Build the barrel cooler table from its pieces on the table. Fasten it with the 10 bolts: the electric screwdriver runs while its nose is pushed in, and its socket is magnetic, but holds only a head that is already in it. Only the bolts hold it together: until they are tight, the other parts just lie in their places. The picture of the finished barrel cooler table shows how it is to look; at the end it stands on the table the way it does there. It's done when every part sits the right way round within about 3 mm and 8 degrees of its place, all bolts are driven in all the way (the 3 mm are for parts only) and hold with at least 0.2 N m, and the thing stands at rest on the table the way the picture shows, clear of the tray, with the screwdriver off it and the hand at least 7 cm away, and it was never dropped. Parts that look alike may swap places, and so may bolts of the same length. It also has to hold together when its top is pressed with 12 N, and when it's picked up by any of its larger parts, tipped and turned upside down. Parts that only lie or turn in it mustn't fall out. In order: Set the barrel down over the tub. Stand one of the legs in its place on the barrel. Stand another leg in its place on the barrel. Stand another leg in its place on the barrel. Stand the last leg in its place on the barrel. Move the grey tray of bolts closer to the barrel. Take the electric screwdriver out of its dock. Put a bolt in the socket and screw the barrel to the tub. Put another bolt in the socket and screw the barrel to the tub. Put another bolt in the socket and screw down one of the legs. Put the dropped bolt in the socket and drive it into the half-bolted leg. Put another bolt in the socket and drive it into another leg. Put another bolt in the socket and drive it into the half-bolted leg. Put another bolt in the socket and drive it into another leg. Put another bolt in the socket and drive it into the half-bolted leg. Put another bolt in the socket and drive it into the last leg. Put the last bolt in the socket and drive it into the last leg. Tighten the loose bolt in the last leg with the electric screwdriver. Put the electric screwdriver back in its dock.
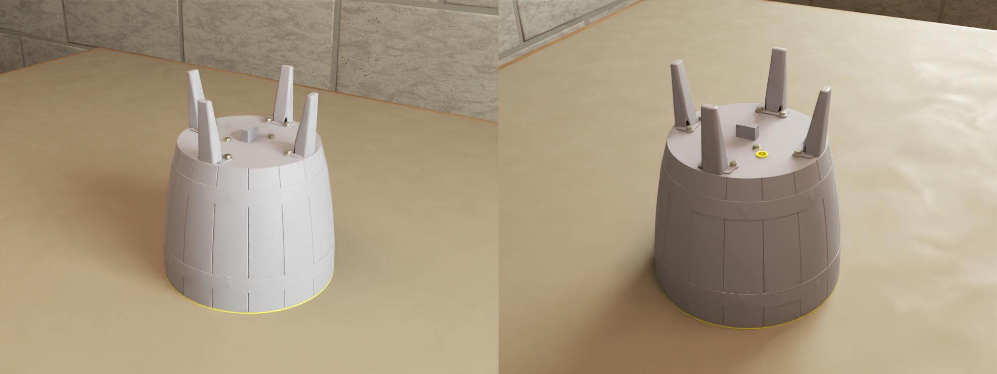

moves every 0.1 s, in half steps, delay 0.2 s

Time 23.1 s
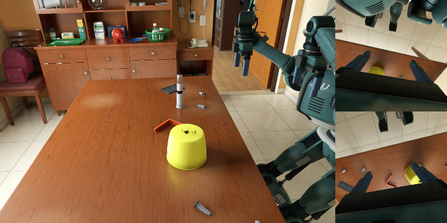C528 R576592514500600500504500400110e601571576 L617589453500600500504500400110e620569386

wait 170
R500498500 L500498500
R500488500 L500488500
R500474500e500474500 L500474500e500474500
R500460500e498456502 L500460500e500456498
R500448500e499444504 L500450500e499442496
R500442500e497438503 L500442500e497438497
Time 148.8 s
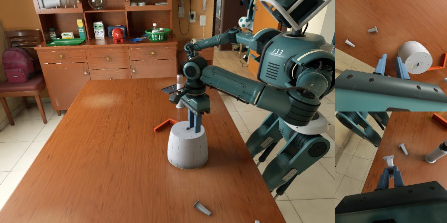C528 R546641619532576444413499450014e602582646 L517613424501600500459500591026e581575394

R479444421517478513500 L502498395
R476448417515476513500e458476485 L502500397
R477458413516476515500 L504500405
R477470411516476517500 L506500415
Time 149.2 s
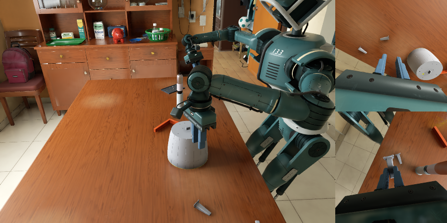C528 R542628603532585459422500438014e599579645 L518612402502600500459500591026e588576390

R474484407516474519500 L505502427
R469490404516472519500e428478458 L502498442
R469498402517472521500 L500498461
R471502402515472521500 L500500473
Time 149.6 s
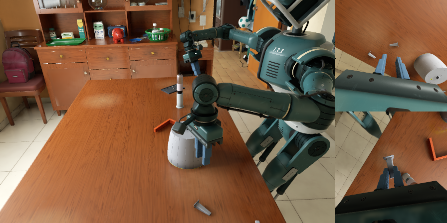C528 R537622585527593476435499424014e587574640 L519612385502600500459501591026e591575388

R470502400513474522500e432480439
R468500397511474524500 L499500496
R468502397511472524500
R466502397509472525500
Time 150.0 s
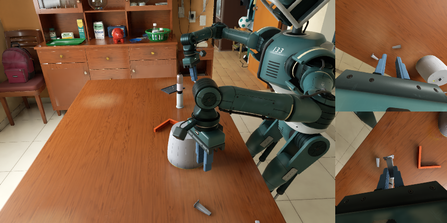C528 R529622561514599492454500411014e567569625 L519613380502600500459501591026e591575388

R468504398507472525500
R470500398505472525500e456482417
R470498398505474525500
R468496398505474525500
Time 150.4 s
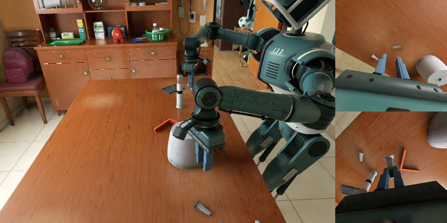C528 R523623542499600500470499404014e558567612 L519612380501600500459501591026e591575388

R468498398504472526500
R468498397502472528500
R466498397500472529500
R465496395498472527500
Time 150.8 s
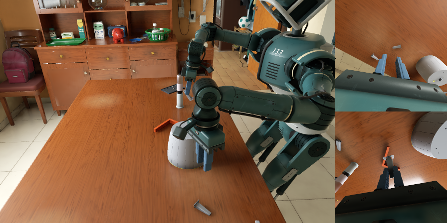C528 R516622518478598501492500400014e549564589 L519612380502600500459501591026e590575388

R467494393497472525500
R467492393496472528500
R469486394496472528500
R469478396493474526500
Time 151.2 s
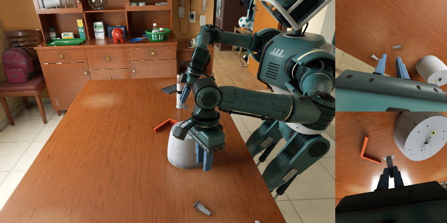C528 R510621498463593495511499401014e547564575 L519612380502600500459501591026e590575388

R469472396493474524500
R472472398491474524500
R479488410492476522500
R483506430494482518500
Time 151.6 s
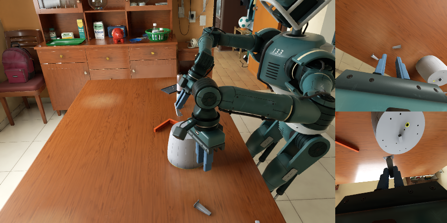C528 R503617476449584483530499404014e548564560 L519612380502600500459501591026e591575388

R487526458494488510500
R491540486
R494538501
R498526502
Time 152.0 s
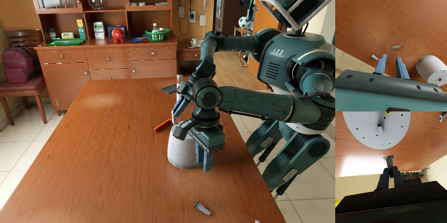C528 R500621463443578473541499409014e549568550 L519612380502600500459501591026e591575388

hold
R500506500
R500502500
hold
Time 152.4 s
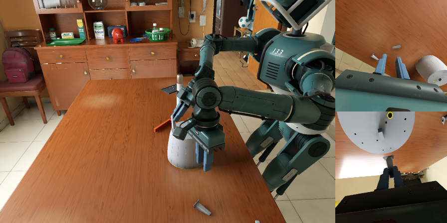C528 R500624463443578473541498409014e549570550 L519612380501600500459501591026e591575388

hold
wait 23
R500504500500500502500
R502510500
R504518499
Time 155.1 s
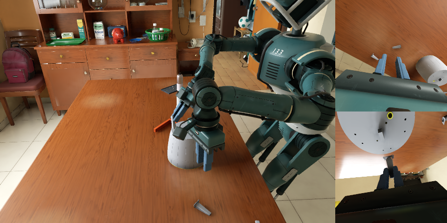C528 R500624463443577473541498409014e549570550 L519612380502600500459501591026e590575388

R504522501
R502520502
R500516500500500502500
R498512500
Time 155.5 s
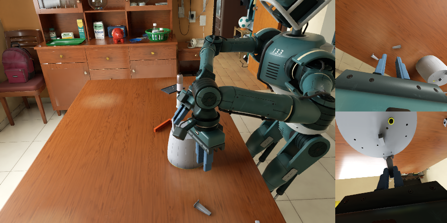C528 R500628463442577473541499409014e549572549 L519612380502600500459501591026e591575388

R500508500
R498506500
hold
R500502500
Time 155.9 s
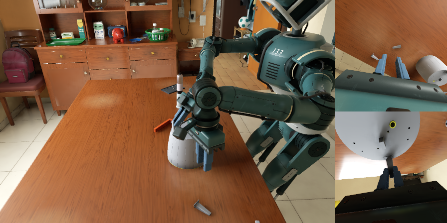C528 R500630463442577473541499409014e549573549 L519612380502600500459501591026e590575388

hold
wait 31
R500502502500498500500
hold
hold
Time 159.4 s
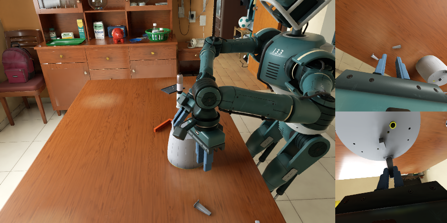C528 R500630463442577473541499409014e549573549 L519612380501600500459501591026e591575388

R500502500
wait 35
R500502500500500500515
R500502500500500500511
hold
hold
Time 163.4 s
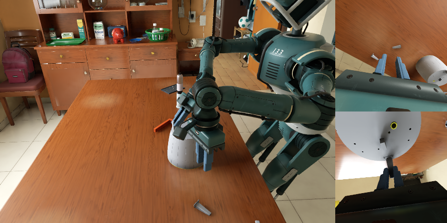C528 R500631464442577473541499409016e549573550 L519612380501600500459501591026e590575388

hold
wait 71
R502494502 L502504502498498502518
R507484503 L509512502497494507500
R511472506 L521524504493486514500
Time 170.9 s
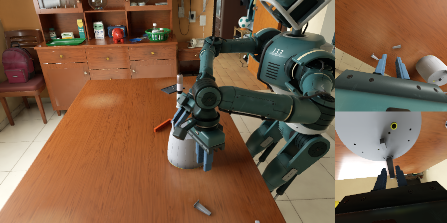C528 R500631464442577473541499409025e549573550 L519612380501600500459501591026e590575388

R518464506 L536540507486476521500
R518452508 L549552508482468529500
R516438509 L557558506479464533500
R514432517502500498500 L560560505474464532500
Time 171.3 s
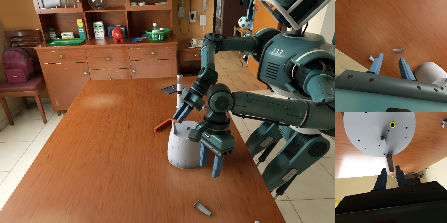C528 R503624465442577473541499409025e549570552 L524619382490599491447502585044e601578384

R512436536 L561560507472462531500
R508452564503500495500 L561560509471462529500
R502476587503500493500 L563560507469462527500
R499496602504500491500 L566558504466462524500
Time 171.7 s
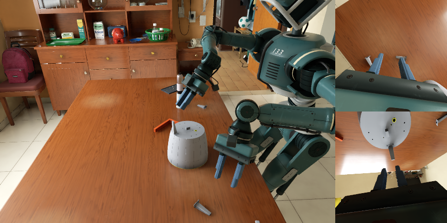C528 R506611470443577473542499409025e549562557 L537631383473590467426502567044e622579380

R501504610504500491500 L568558504464462522500
R503504610504500491500 L569556506463462520500
R501504610504500491500 L569554508463462518500
R499502609504500491500 L565550507464464514500
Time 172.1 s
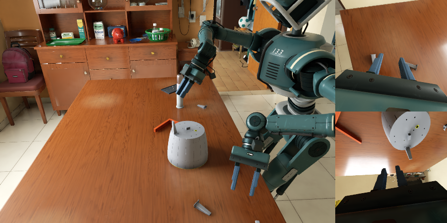C528 R507609492447581475542499409025e548559576 L551644384471574439411502545044e628579379

R497502609506500490500 L558546504468468511500
R499502609507500492500 L543544499475476507500e445534510
R501502610505500493500 L523544493486486503500
R504504612504500491500 L506536490494494501500
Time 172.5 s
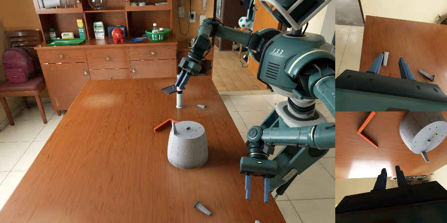C528 R507609515452585477542500409025e552559597 L564654385482554418402500522044e618586380

R502506612504500491500 L500526492
R502504604504500491500 L497512495
R502502596505502493500 L499504496
R501500582505502493500
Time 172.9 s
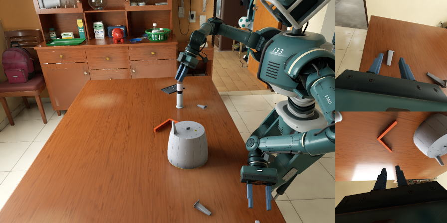C528 R507610538457588480542500409025e561561615 L566661383485550415402500518044e612590382

R500500566503500495500e534502534
R500500547503500495500 Le498498498
R500500531 L500500500
R499500516
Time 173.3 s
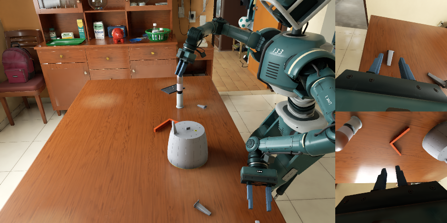C528 R508610554461590482542500409025e570563626 L566661383485550415402500518044e612590382

hold
hold
hold
hold
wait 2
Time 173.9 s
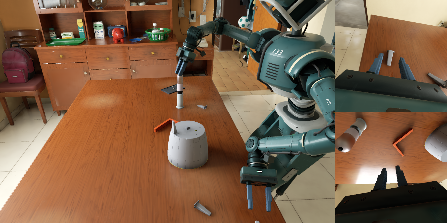C528 R508610557462591483542500409025e572563628 L566661383485550415402500518044e612590382

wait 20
L499504496500500500488
L498512490
L497522484e490500502
L496528482
L494528483
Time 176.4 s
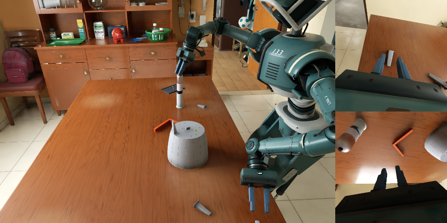C528 R508610557462591483542500409025e572563628 L566663382485550415402500518032e612590382

L497530488e483506506
L498528492
L499522494
L501514496
